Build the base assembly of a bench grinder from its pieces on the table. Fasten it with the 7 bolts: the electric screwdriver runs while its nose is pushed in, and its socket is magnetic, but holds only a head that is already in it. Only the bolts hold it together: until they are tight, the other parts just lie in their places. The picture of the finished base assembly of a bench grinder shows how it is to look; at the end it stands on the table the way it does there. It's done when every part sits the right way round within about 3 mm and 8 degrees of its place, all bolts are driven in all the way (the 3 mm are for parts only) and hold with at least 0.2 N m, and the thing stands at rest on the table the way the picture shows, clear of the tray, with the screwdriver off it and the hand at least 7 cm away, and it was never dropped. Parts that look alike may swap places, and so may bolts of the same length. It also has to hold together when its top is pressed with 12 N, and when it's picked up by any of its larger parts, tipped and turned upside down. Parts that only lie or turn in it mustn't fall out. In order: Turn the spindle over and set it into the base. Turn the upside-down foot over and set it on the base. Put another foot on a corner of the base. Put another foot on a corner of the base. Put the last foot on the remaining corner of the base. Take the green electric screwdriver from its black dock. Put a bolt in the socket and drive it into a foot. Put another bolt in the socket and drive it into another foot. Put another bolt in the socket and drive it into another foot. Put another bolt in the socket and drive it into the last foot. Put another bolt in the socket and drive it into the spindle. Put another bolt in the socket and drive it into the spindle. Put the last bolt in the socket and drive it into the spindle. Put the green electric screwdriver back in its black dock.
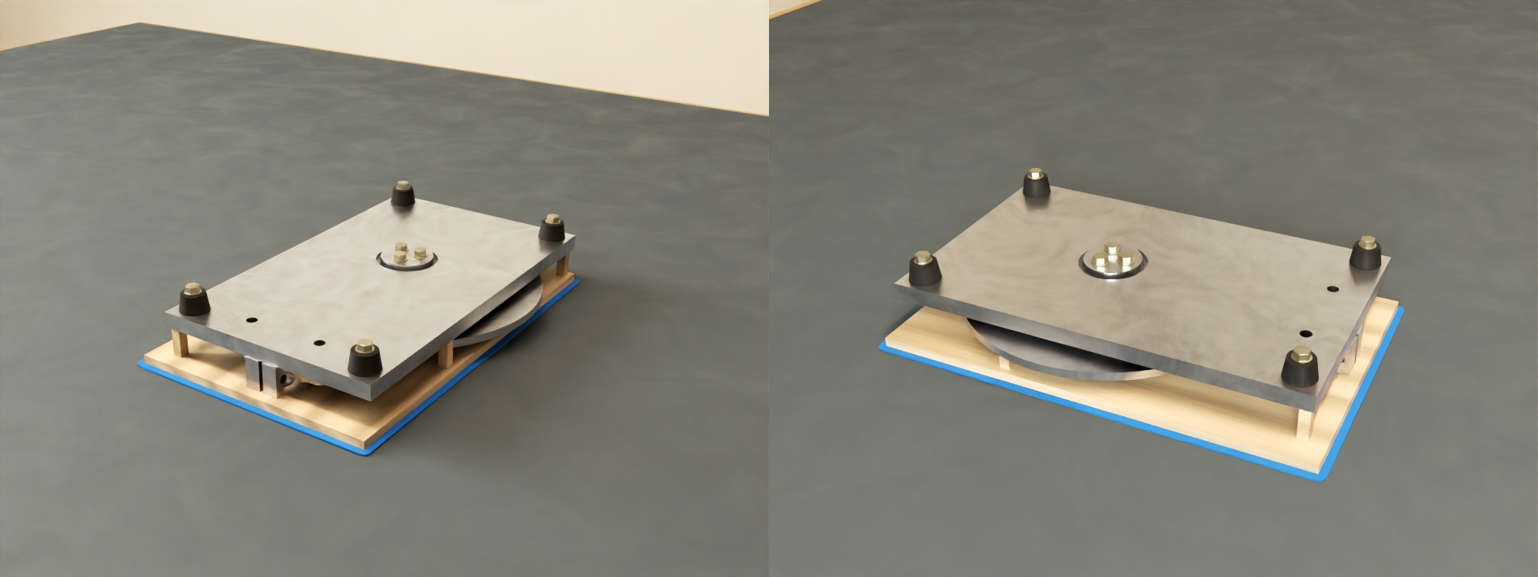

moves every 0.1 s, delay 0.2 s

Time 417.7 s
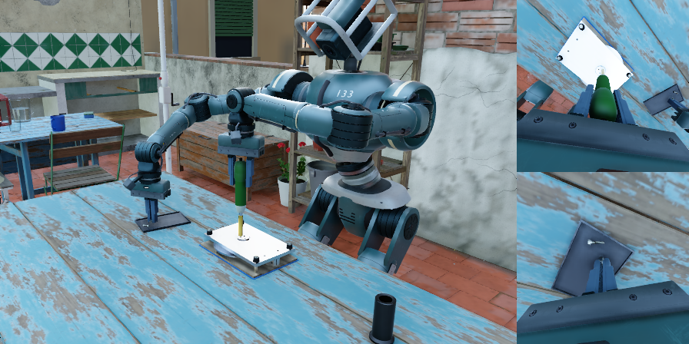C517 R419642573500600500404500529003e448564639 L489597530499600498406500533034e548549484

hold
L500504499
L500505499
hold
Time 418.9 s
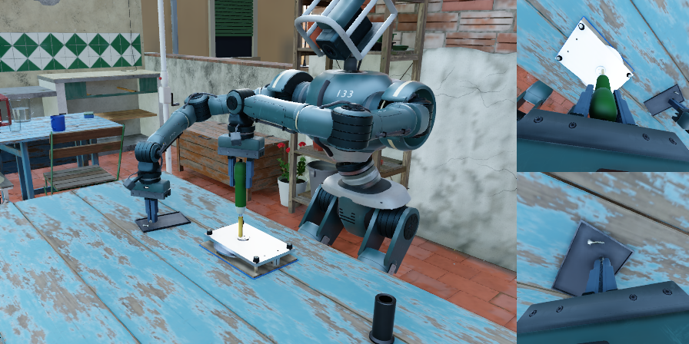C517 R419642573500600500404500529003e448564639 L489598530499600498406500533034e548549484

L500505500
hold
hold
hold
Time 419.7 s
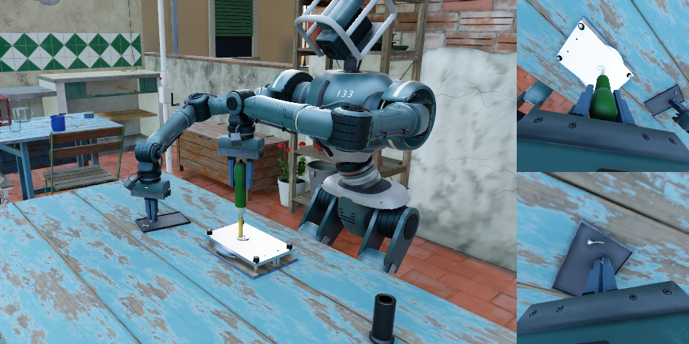C517 R419642573500600500404500529003e448564639 L489598530499600498406500533034e548550484

hold
L500505500
hold
hold
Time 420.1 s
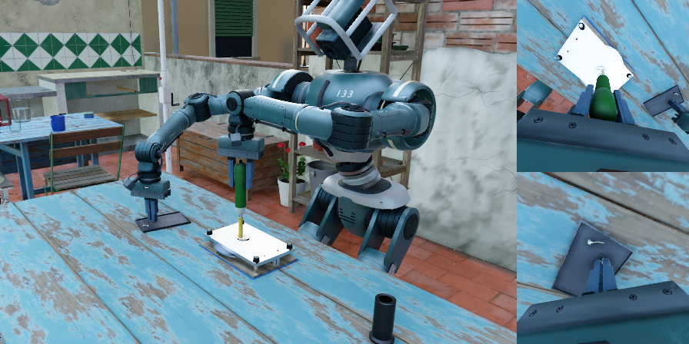C517 R419642573500600500404500529003e448564639 L489598530499600498405500532034e548550484

hold
L500505499
hold
hold
hold
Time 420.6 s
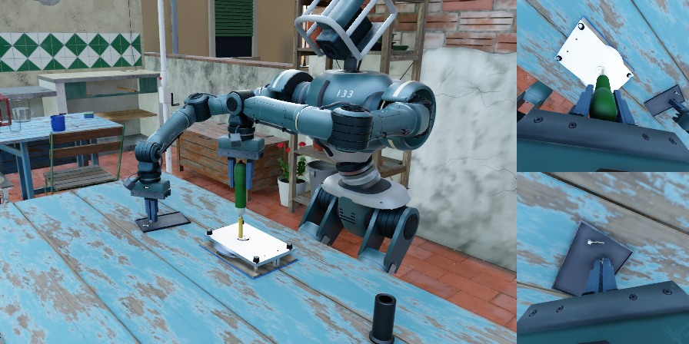C517 R419642573500600500404500529003e448564639 L489599530499600499406500533034e548550484

hold
hold
Le499508500
hold
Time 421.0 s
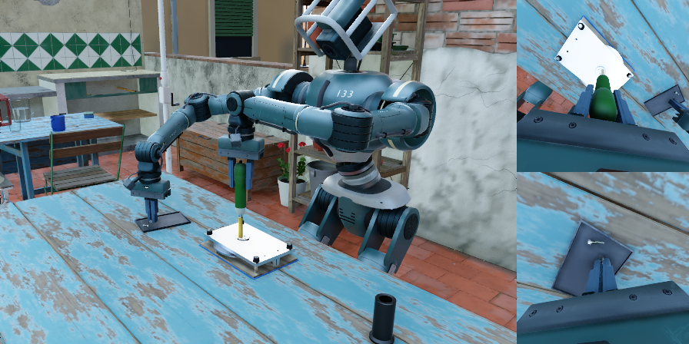C517 R419642573500600500404500529003e448564639 L489599530499600499406500533034e548550484

L500505500
hold
hold
hold
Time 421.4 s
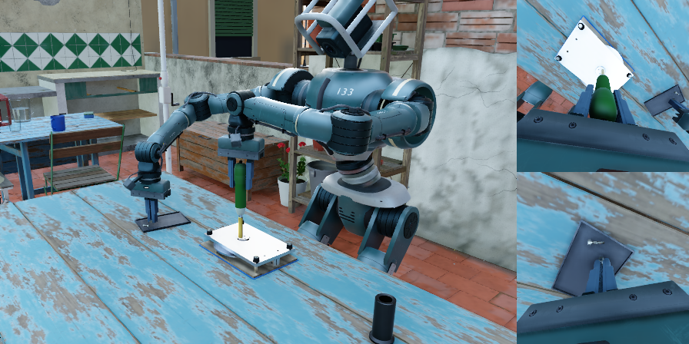C517 R420642573500600500404500529003e448563638 L489599530499600498406500533034e548551484

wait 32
R500496499 L500501500
R500487499 L500493500
R504479494496497498500 L495484498
R514476485488492493500 L486474494
R525479475479487489500 L475468489
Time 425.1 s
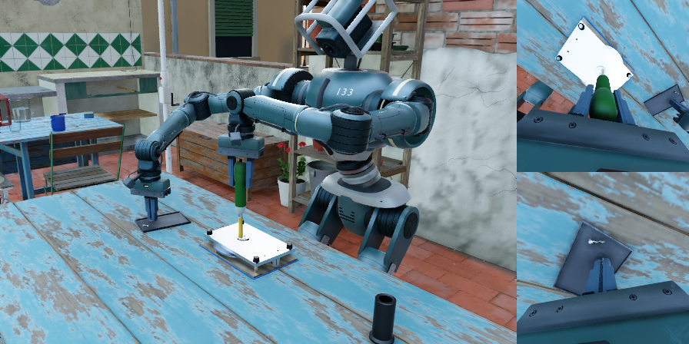C517 R419639573500600500404500529003e448562639 L489597530499600498406500533034e548551484

R532485466472483486500 L466471484
R536489461467481486500 L462474482
R537489457464481488500 L462476482
R537489458463483490500 L469479485
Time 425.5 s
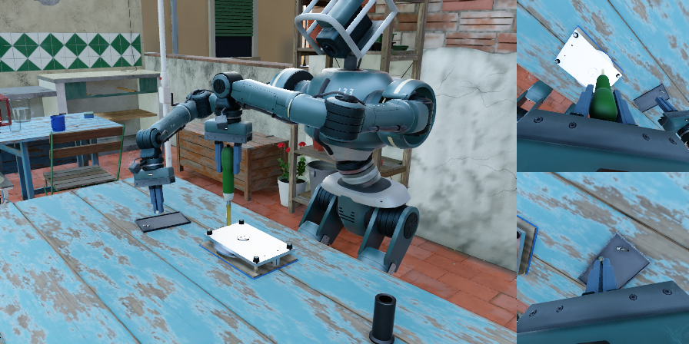C517 R428630563515595474402518509003e449563645 L479586526499600499406500533034e543544489

R537489459461485492500 L477484489
R536488460460487493500 L485490493
R534486461460489495500 L493495497
R532486463461491496500
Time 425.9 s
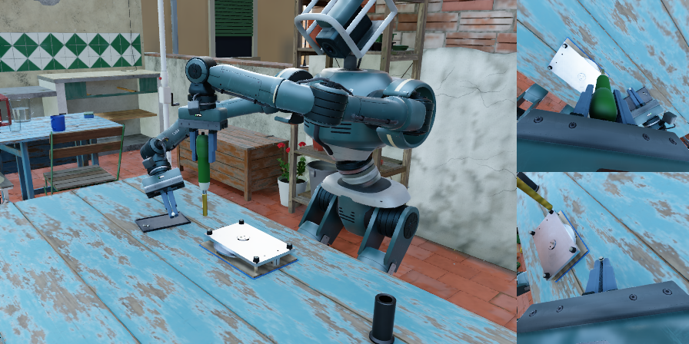C517 R443626545538567436408525471003e452573647 L466578520499600499406500533034e536539499

R529488466466495497500
R525492472475497498500
R519495479487499499500
R513497486e502505491
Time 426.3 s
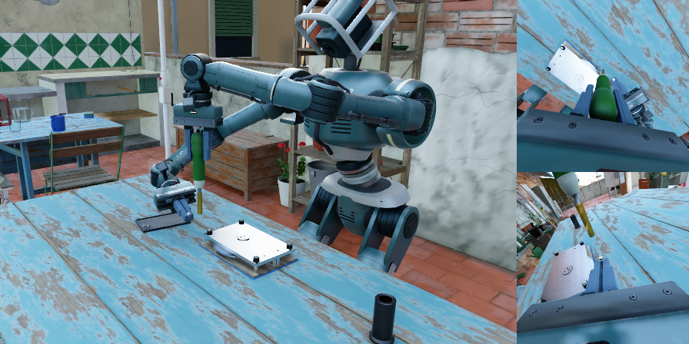C517 R456620529550523417414506450003e459591641 L464576520499600498406500533034e535538501

hold
R502500499500500500500
hold
hold
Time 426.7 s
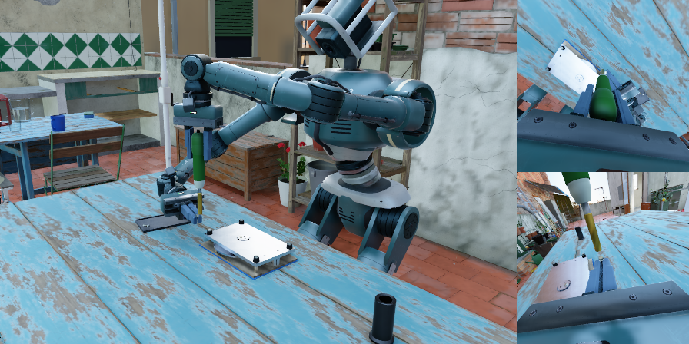C517 R462618522551513415414500449003e461596637 L464577520499600498406500533034e535538501

R500500500
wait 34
R501500499
R502498497
R504497494
R505497494
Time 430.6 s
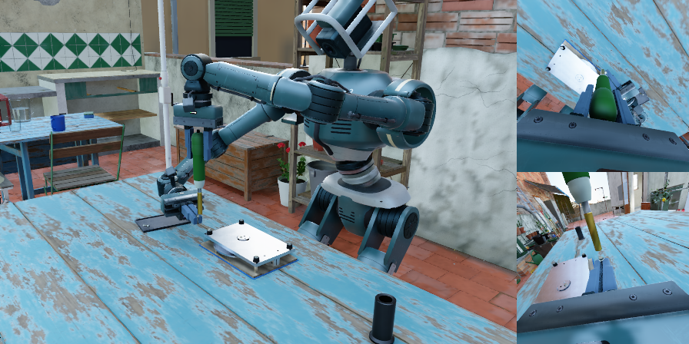C517 R462619522551513415414500449003e461596637 L464577520499600498406500533034e535538501

R505498495
R503497498
R501497500
R500497501
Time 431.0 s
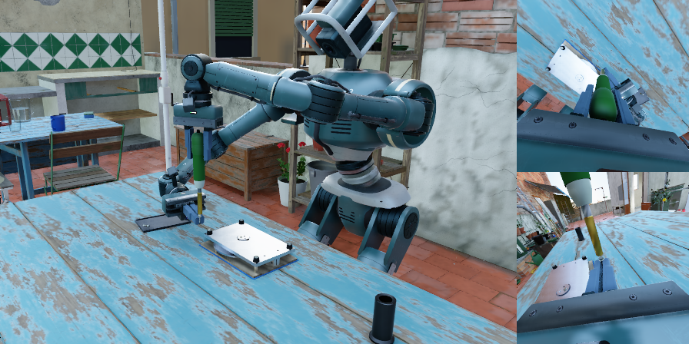C517 R464618519551513415414501449003e461596635 L464577520499600498406500533034e535538501

R500498500
R500498500
R500498500
R500498499
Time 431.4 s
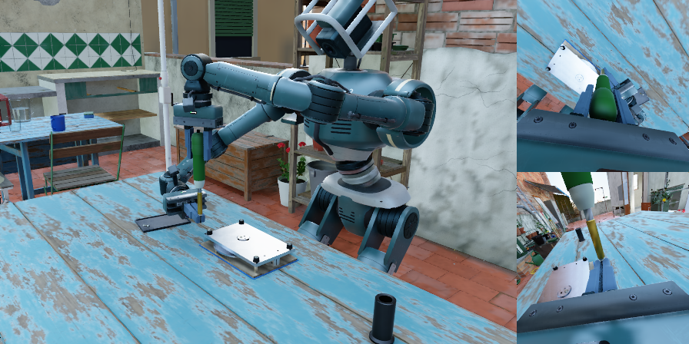C517 R464617519551513415414500449003e461596636 L464577520499600498406500533034e535538501

R500497499
R501497498
R502497499
R502497500
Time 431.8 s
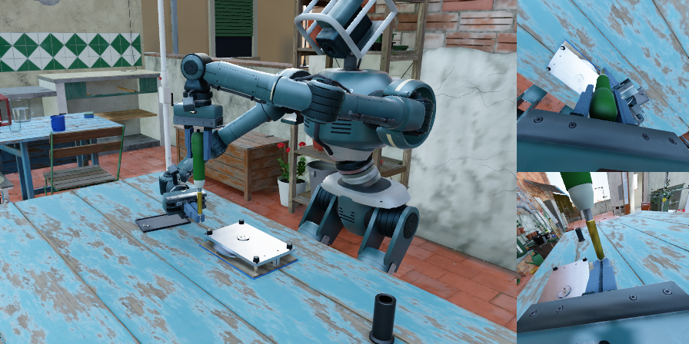C517 R464616519551514415414500449003e460595636 L464576520499600498406500533034e535538501

R501497502
R500496501
R499496500
R500495499
